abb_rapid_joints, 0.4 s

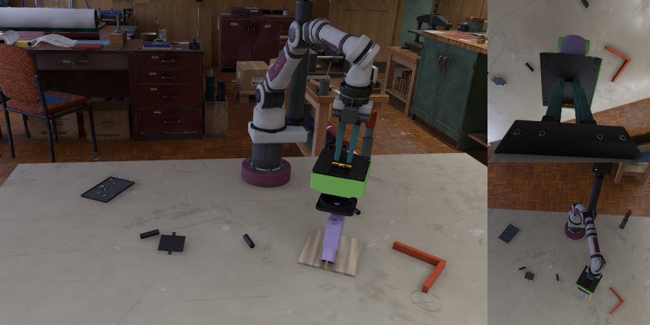R joints -11 38 58 -34 109 4, 461 87 270, -8 -1 -100, 47 88 -5, 17. Camera 1390 -289 674, -91 14 -40, 14 99 3
MoveAbsJ [-10.6,37.7,57.7,-34.5,108.7,3.8], vmax, fine, tool0;
g_MoveTo 16.9;

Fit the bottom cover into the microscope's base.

MoveAbsJ [-10.7,38.2,57.0,-34.2,108.4,3.9], vmax, fine, tool0;
g_MoveTo 9.4;
